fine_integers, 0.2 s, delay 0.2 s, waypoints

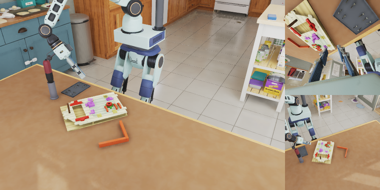R 515 -6 137, -18 58 -80, -65 -68 -34, 40. Base. Camera 1338 923 773, -71 -46 -54, -54 84 0
51460,-603,13686,-24337,8375,5158,4028,0,0,0

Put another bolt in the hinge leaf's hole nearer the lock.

50285,-3241,13047,-22043,11270,6509,4031,0,-27,0
